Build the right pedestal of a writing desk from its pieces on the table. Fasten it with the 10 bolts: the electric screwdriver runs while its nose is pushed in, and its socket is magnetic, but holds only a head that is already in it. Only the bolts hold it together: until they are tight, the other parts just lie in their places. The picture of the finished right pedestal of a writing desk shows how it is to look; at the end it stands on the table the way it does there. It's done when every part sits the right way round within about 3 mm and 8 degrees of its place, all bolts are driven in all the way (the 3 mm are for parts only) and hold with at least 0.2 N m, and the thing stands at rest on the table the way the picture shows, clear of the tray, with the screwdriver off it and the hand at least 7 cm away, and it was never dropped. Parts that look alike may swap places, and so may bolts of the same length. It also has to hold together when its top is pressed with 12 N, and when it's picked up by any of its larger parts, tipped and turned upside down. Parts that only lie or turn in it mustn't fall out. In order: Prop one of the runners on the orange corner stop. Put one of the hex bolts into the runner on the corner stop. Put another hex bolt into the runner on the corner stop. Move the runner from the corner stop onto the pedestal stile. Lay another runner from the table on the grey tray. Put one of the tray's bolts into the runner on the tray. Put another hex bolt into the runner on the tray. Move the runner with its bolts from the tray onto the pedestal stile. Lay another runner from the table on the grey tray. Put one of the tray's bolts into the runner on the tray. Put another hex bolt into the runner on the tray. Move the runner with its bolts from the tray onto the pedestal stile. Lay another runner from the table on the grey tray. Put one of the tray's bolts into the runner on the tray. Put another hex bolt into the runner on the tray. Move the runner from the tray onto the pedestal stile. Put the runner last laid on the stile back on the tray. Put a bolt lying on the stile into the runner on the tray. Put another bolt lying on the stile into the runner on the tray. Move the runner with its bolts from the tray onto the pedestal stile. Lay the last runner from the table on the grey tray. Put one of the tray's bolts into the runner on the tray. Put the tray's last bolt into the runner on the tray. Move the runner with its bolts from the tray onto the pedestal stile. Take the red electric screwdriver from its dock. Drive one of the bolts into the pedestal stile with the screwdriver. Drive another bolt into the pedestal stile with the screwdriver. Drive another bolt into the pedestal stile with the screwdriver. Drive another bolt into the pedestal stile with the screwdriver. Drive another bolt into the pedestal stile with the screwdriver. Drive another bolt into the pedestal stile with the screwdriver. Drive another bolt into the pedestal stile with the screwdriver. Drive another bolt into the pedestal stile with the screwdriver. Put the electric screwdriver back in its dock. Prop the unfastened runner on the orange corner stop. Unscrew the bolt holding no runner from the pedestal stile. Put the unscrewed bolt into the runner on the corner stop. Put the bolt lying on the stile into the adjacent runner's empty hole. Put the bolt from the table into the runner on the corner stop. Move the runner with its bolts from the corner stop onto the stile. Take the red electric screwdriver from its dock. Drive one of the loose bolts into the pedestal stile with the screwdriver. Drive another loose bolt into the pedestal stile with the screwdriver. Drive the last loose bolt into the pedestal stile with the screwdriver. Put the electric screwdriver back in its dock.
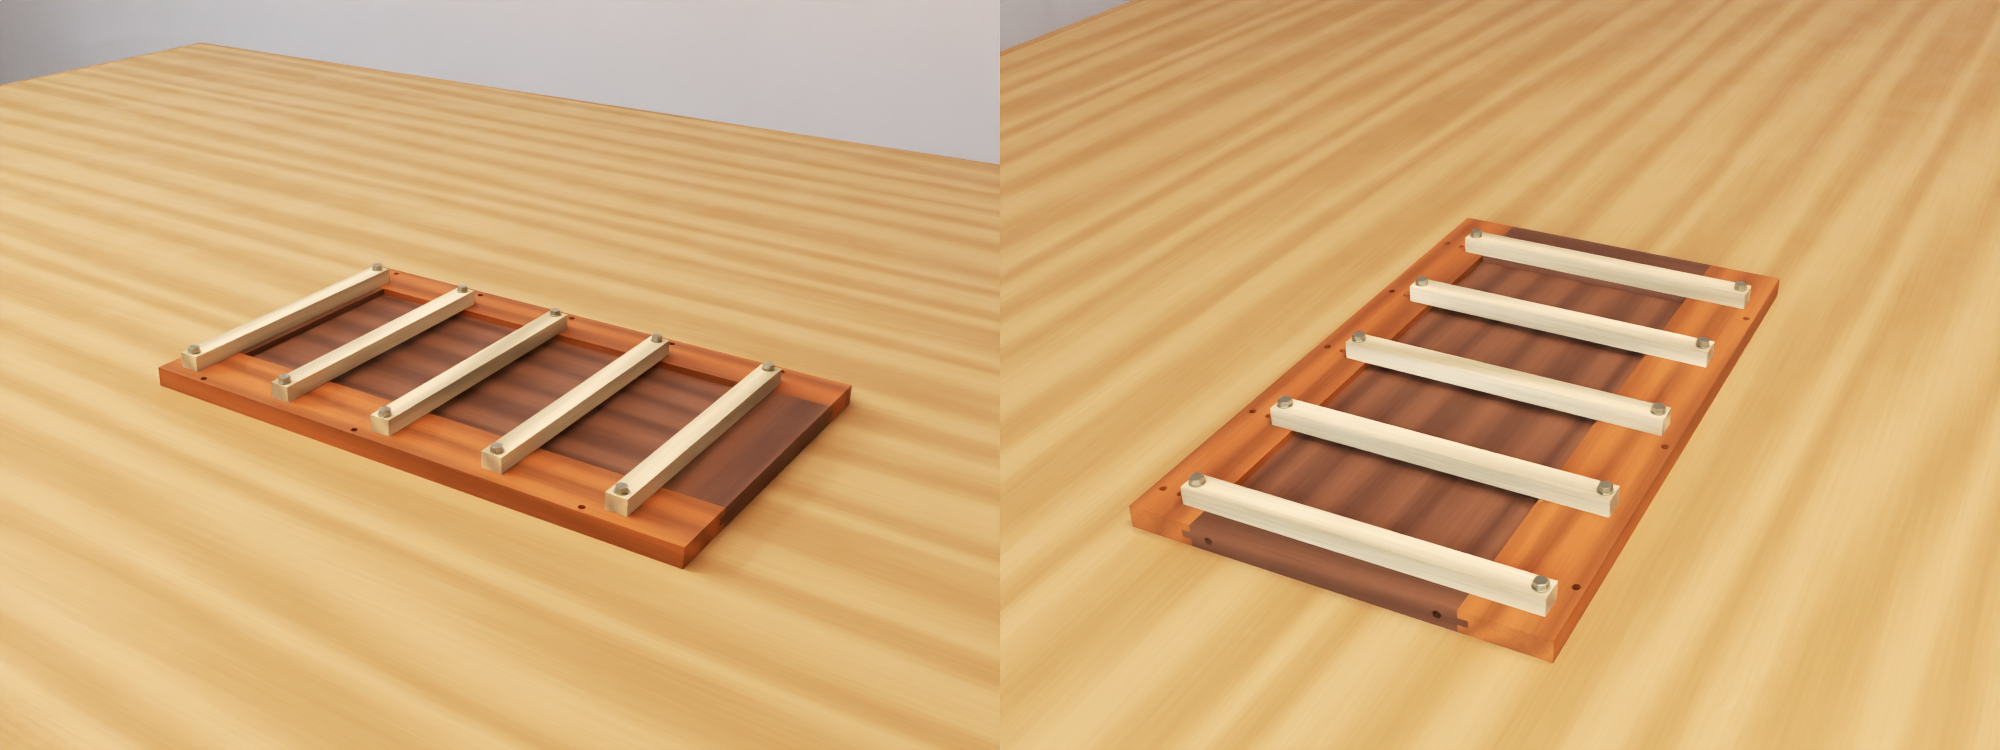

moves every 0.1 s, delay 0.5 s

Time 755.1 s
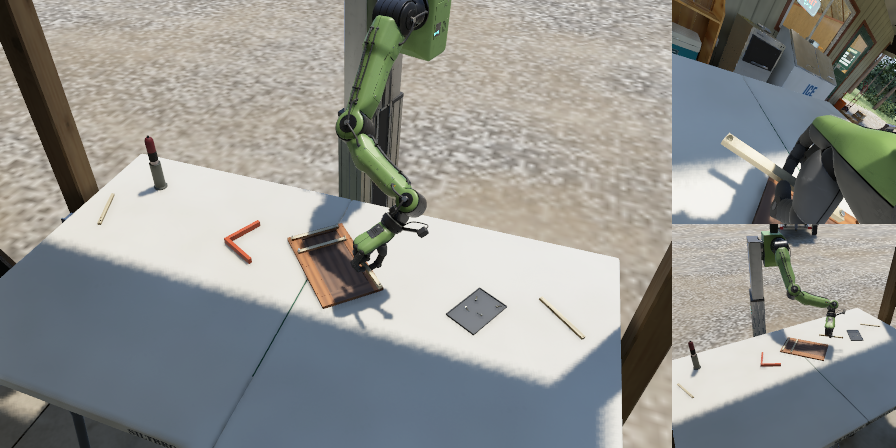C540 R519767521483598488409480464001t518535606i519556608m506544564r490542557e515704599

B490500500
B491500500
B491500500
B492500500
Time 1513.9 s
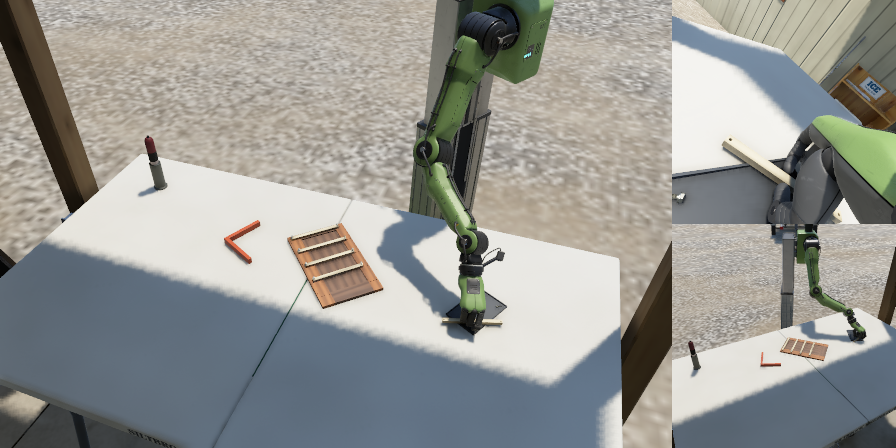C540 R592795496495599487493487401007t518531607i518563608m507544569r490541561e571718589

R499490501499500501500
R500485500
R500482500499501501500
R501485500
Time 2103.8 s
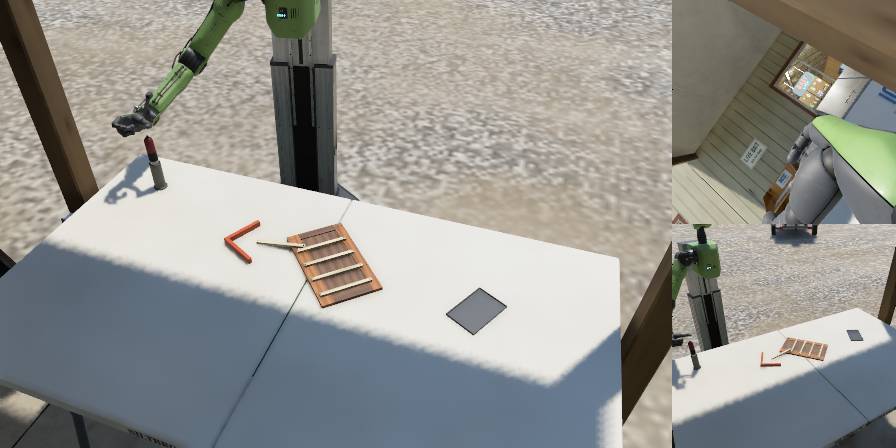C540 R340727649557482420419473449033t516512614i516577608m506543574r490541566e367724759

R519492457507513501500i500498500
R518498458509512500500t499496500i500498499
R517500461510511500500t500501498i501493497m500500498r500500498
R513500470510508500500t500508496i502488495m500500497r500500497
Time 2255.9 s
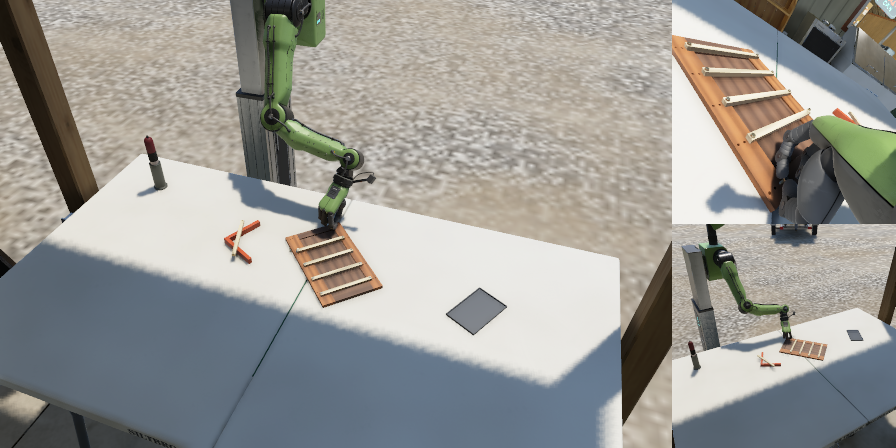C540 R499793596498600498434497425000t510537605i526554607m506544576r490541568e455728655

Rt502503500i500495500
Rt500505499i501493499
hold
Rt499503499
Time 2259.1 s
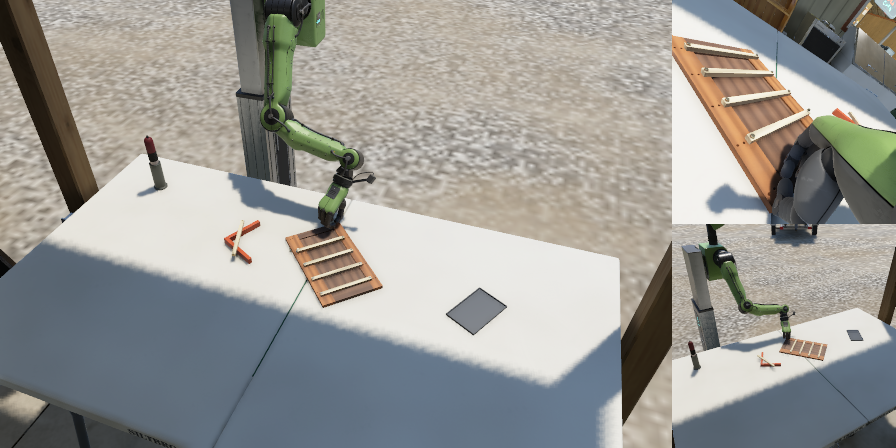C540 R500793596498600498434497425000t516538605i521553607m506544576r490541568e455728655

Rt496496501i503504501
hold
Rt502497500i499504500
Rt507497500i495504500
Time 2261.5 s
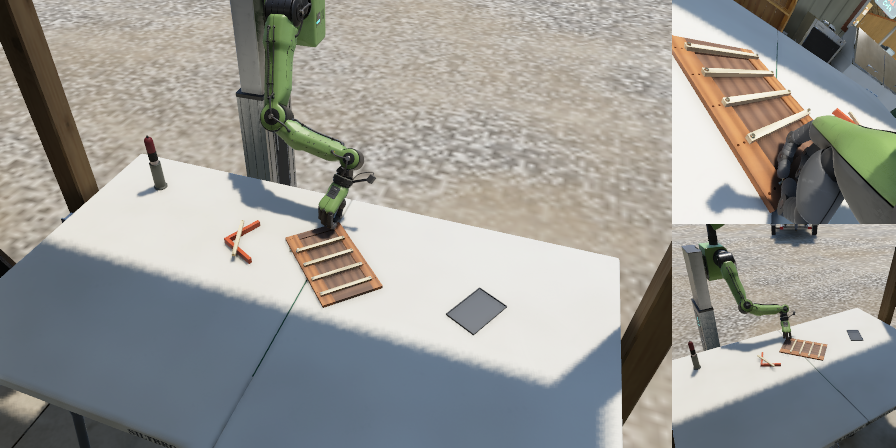C540 R500793596498600498434497425000t513540605i523552607m506544576r490541568e455728655

Rt508498500i493503500
Rt505500500i496499500
Rt502502499i499495499
Rt500505499i500493499
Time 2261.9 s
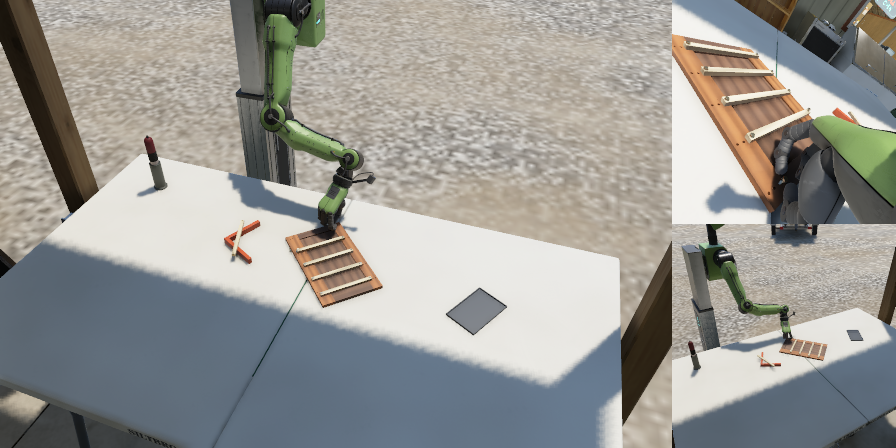C540 R499793596498600498434497425000t510536605i526556607m506544576r490541568e455728655

Rt499505499i500494499
hold
Rt499503499
Rt498503499i501496498
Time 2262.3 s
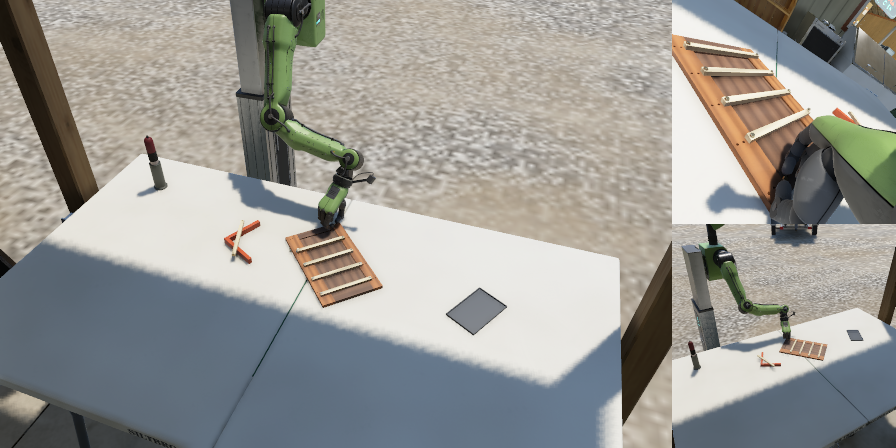C540 R499793596498600498434497425002t519534605i519558607m506544576r490541568e455728655

Ri502496498
Rt497503499i503496499
Rt498504499i503496499
Rt498504499
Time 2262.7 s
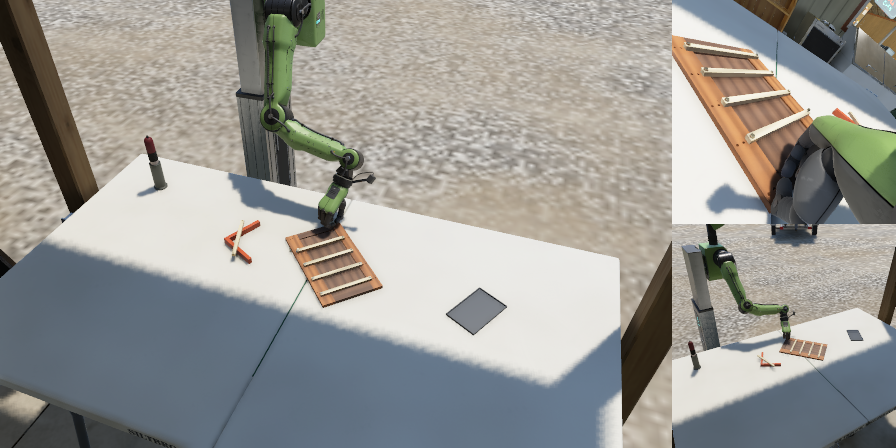C540 R500793596498600498434497425000t518537605i519554607m506544576r490541568e455728655

Rt499504499i501496499
Rt498500501i502500500
Rt497497501i503502500
Rt496496501i503504501
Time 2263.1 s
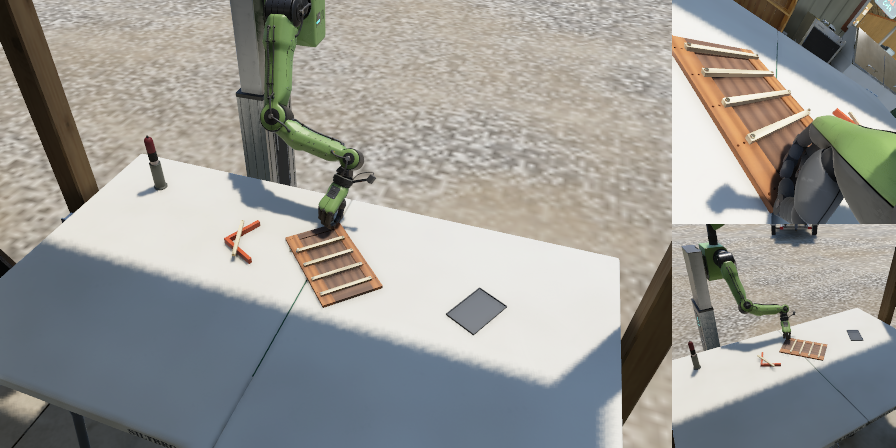C540 R500792596498600498434497425000t515538605i522553607m506544576r490541568e455728655

Rt498496500i502504500
Rt503497500i498504500
Rt507497500i494504500
Rt508498500i492503500
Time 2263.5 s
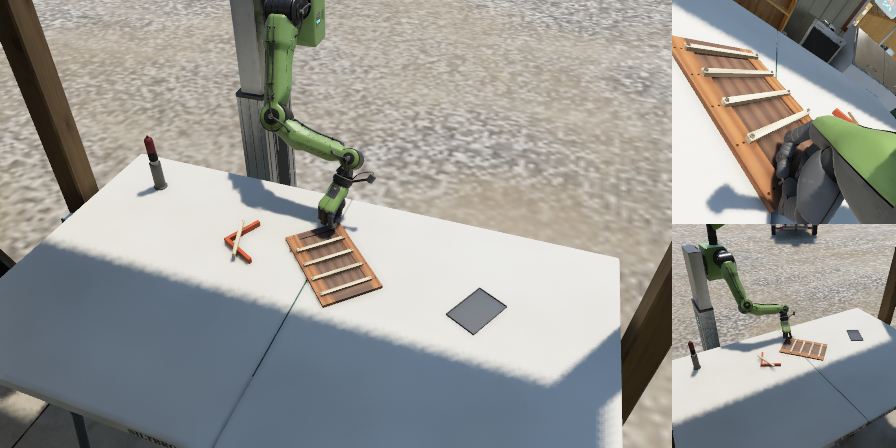C540 R500793596498600498434497425000t512540605i524551607m506544576r490541568e455728655

Ri495501500
Rt503502499i498497499
Rt501504499i500494499
Rt500505499i500493499
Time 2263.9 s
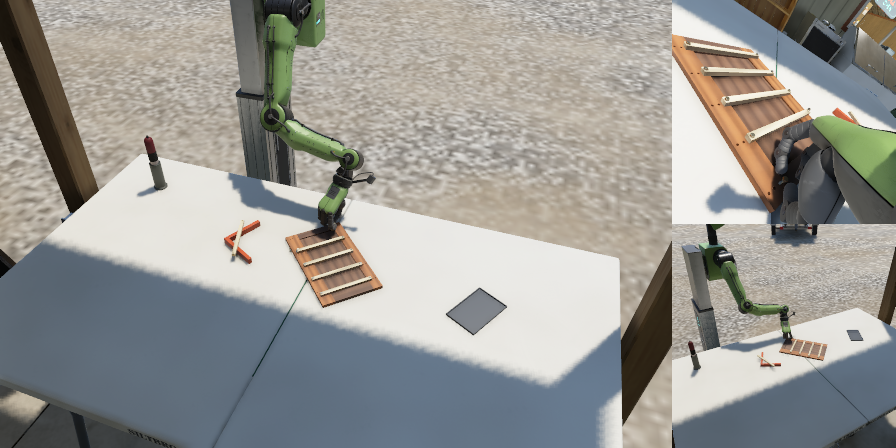C540 R499793596498600498434497425000t511535605i525557607m506544576r490541568e455728655

hold
Rt499503500
Rt498503500i501497499
Rt498503499i502496499
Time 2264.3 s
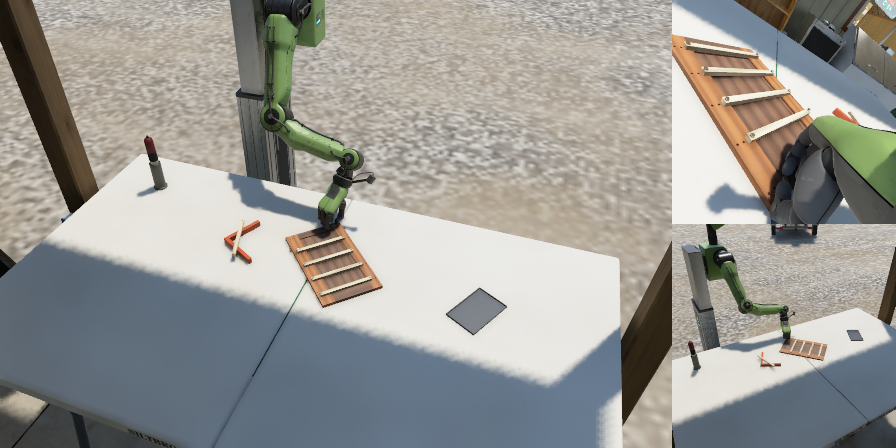C540 R499793596498600498434497425001t518535605i519557607m506544576r490541568e455728655

Rt498503499
Rt497504499i502496499
hold
Rt498504499i502496498
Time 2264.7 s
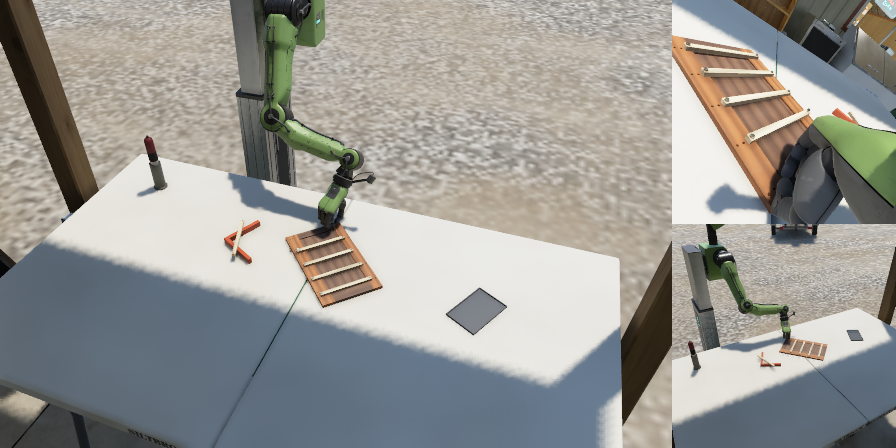C540 R500793596498600498434497425000t518537605i519554607m506544576r490541568e455728655

hold
Rt497499501i503501500
Rt495496501i503504501
Rt497496500
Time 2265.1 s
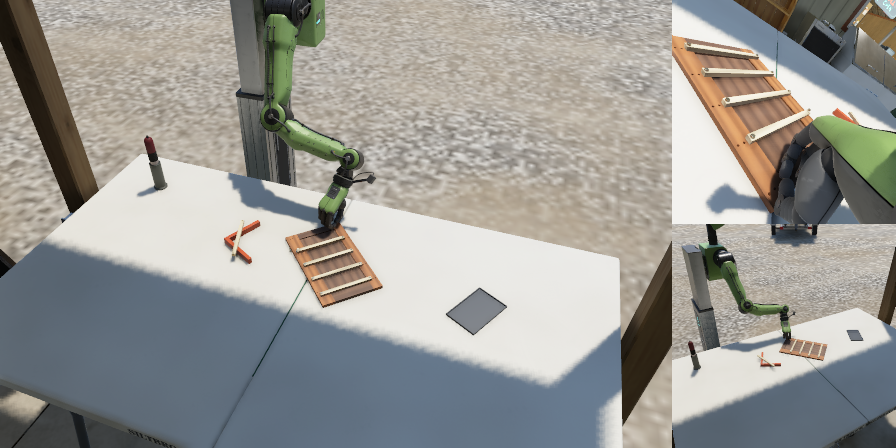C540 R500793596498600498434497425000t515538605i521553607m506544576r490541568e455728655

Rt501496500i500505500
Rt506497500i496504500
Rt508497500i492504500
Rt507499500i493501500
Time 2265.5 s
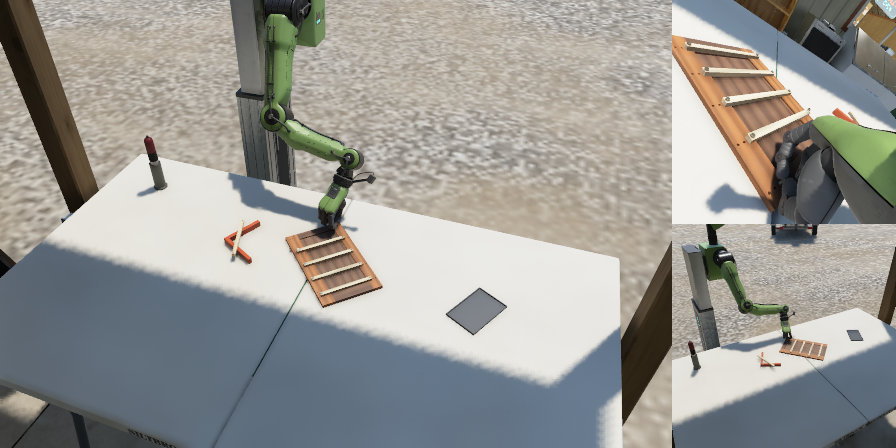C540 R500793596498600498434497425000t511539605i525552607m506544576r490541568e455728655

Rt504501499i496498499
Rt502503499i500495499
Rt500505499i501494499
Ri501495499
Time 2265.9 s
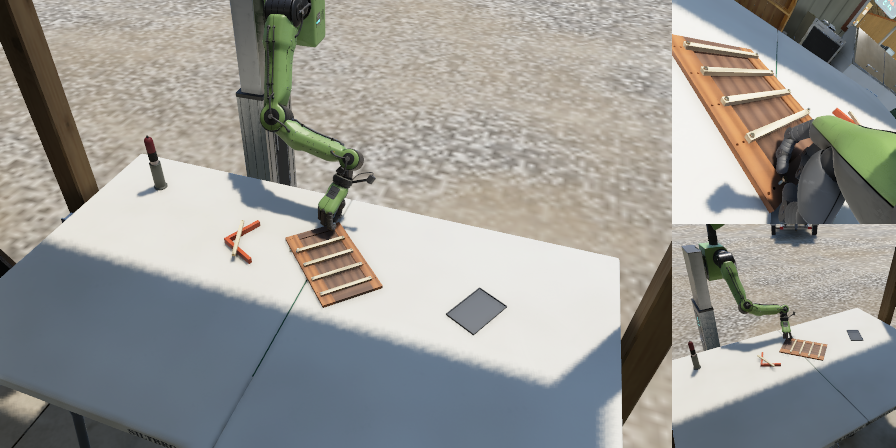C540 R499793596498600498434497425001t513535605i524558608m506544576r490541568e455728655

Rt499503500
Rt499503500
Rt498503499i501496499
Rt498503499i502496499
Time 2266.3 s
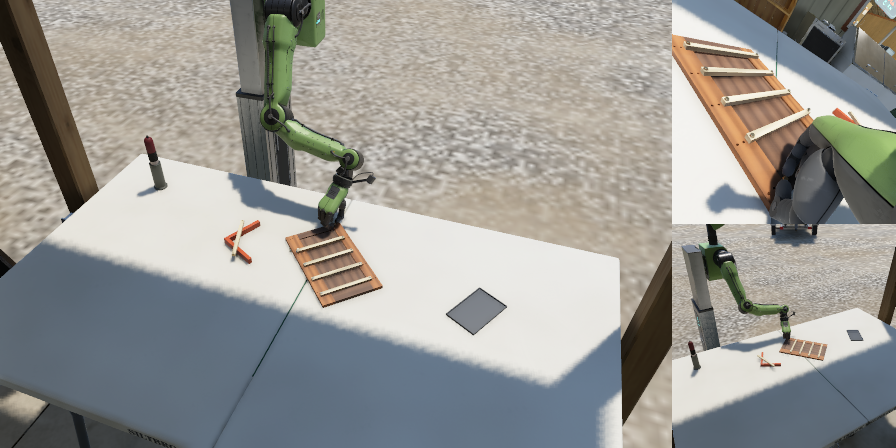C540 R499793596498600498434497425000t518536605i519556607m506544576r490541568e455728655

Rt497504499i502496499
Ri502497499
Rt498504499i501496499
Ri501496499
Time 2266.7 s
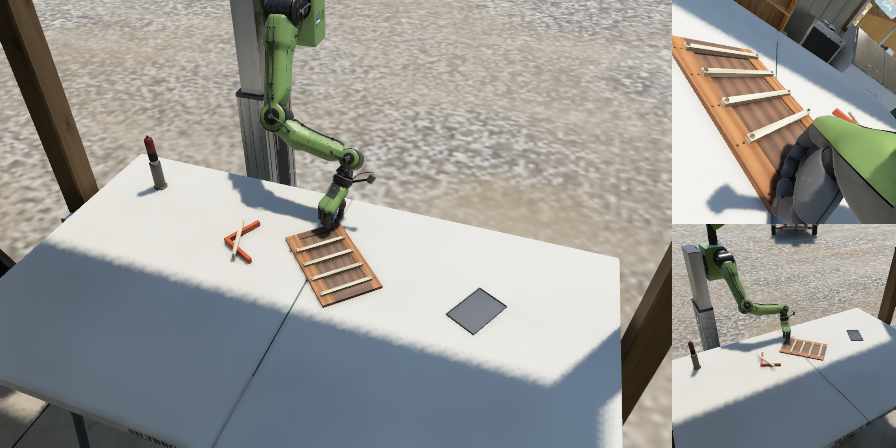C540 R500793596498600497434497425000t517537606i519554607m506544576r490541568e455728655

Rt498499500i502500500
Rt496497501i503503500
Rt496496501i503504501
Rt499497500i501504500
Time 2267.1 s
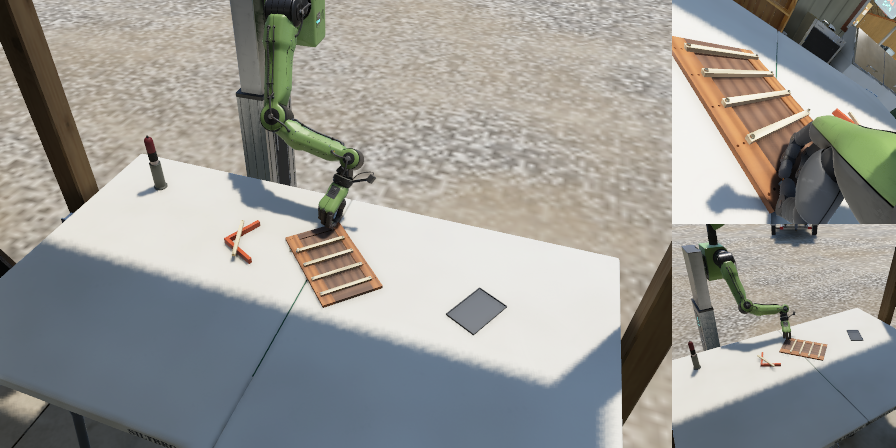C540 R500792596498600497434497425000t514539605i522553607m506544576r490541568e455728655

Rt504497500i497504500
Rt508497500i494504500
Rt508498500i493503500
Rt505500500i495500500
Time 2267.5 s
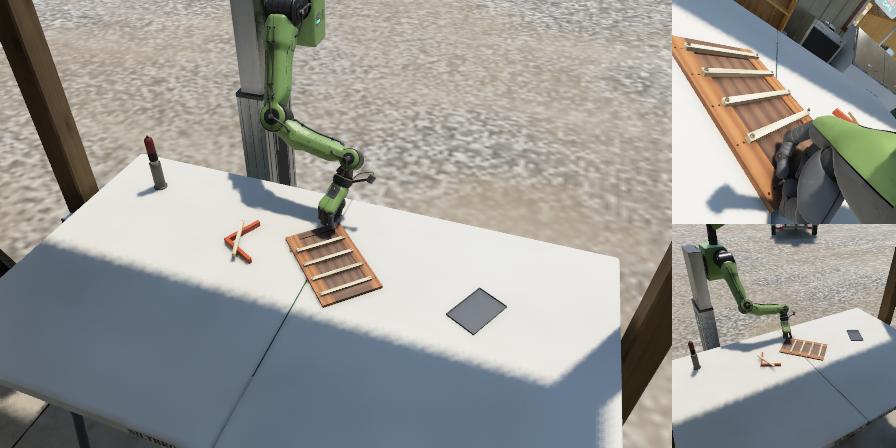C540 R500793596498600498434497425000t510538605i525553607m506544576r490541568e455728655

Rt502502499i498496499
Rt501504499i501494499
Rt500505499i501494499
hold
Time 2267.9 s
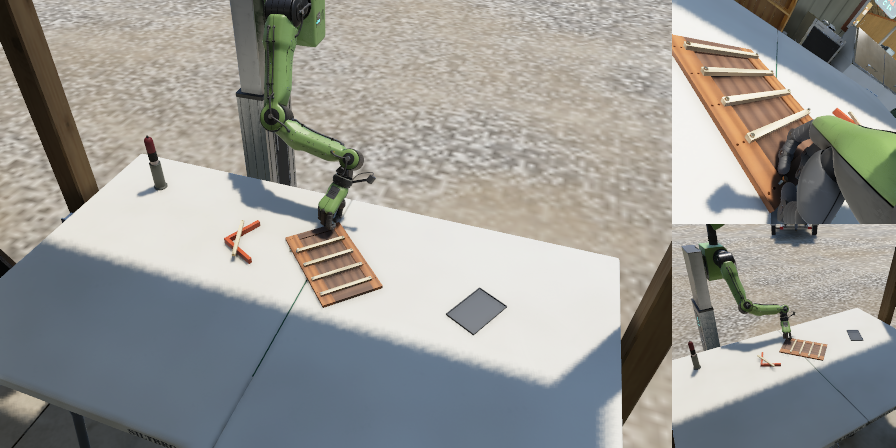C540 R499793596498600498434497425002t515534605i522558607m506544576r490541568e455728655

Rt499503500
Rt498503500i501496499
Rt498503499i502496498
Rt497503499i502496499
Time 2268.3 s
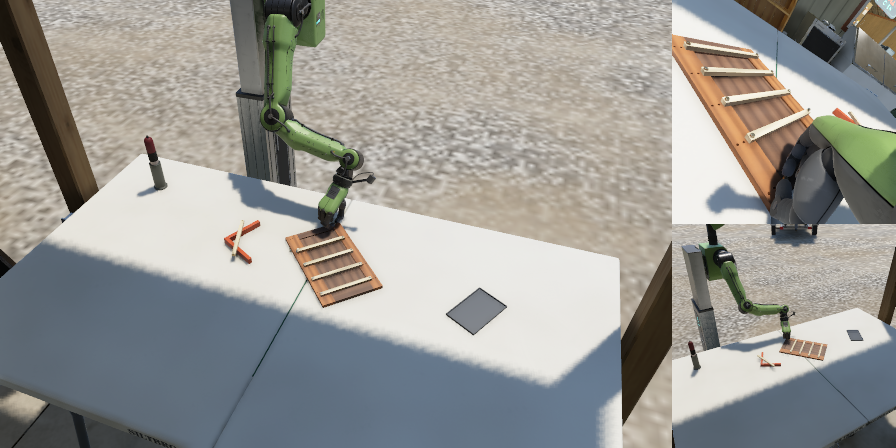C540 R499793596498600498434497425000t518536605i519555607m506544576r490541568e455728655

Ri502496499
Rt498504499
Ri501496499
Rt498501500i502499500
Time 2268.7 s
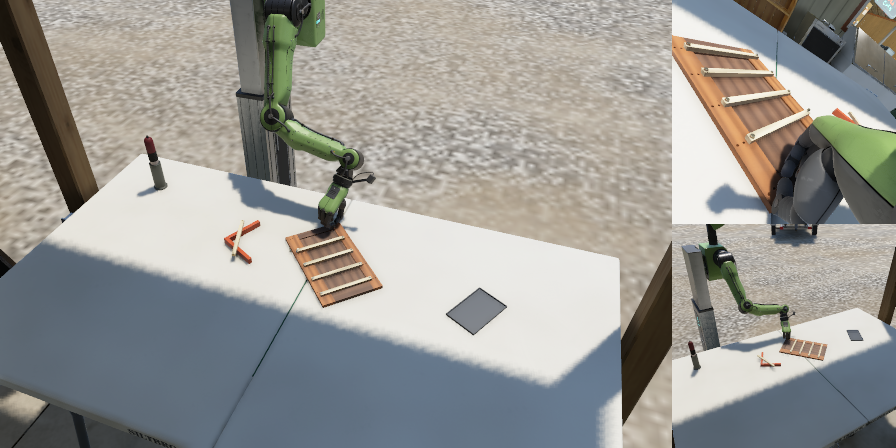C540 R500793596498600498434497425000t517538606i520554607m506544576r490541568e455728655

Rt496498500i503501500
Rt495497500i503504500
Rt497497500
Rt502497500i499505500
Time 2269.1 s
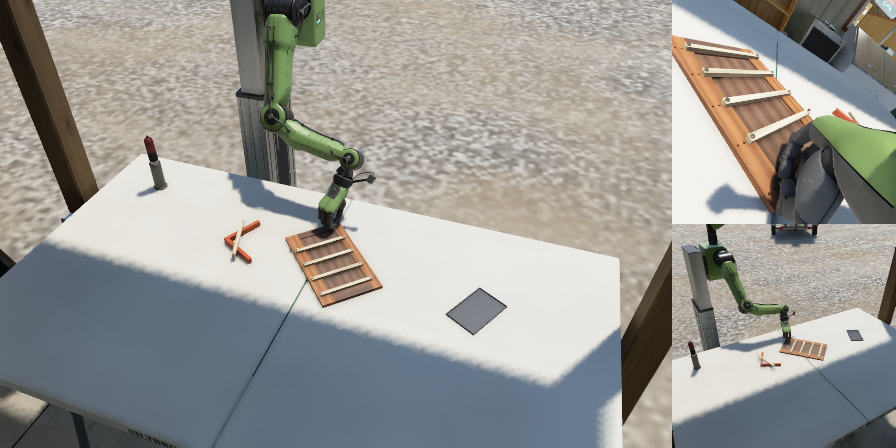C540 R500793596498600498434497425000t513539605i523552607m506544576r490541568e455728655

Rt507497500i495504500
Rt509497500i493504500
Rt507499500i494501500
Rt503501500i497498500
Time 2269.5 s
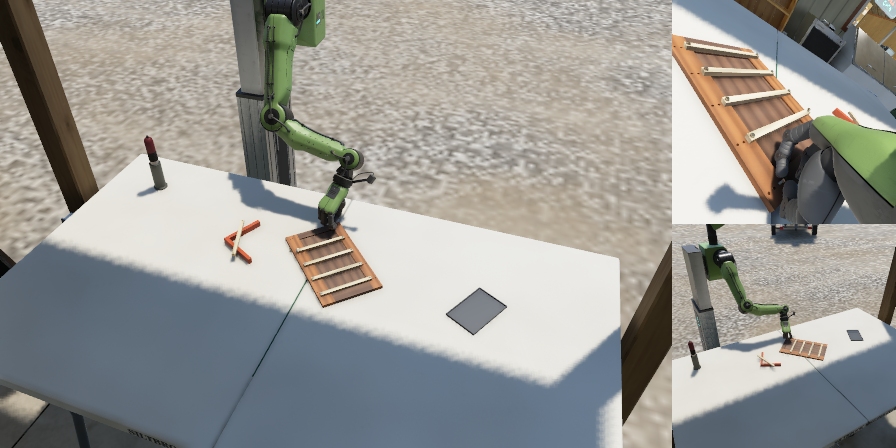C540 R499793596498600498434497425000t509537605i526554607m506544576r490541568e455728655

Rt501504499i500494499
Rt500505499i501493499
hold
Rt499503500
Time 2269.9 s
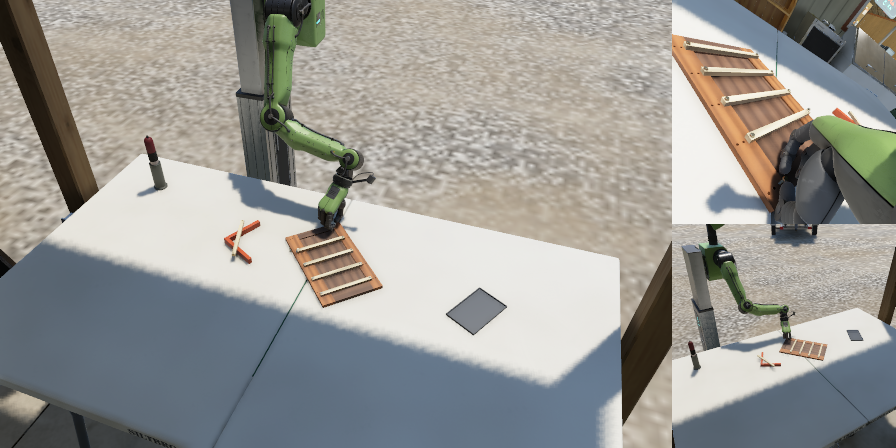C540 R499793596498600498434497425003t516534605i520559607m506544576r490541568e455728655

hold
Rt498503499i502496498
Rt497503499
Rt497504499i502496499
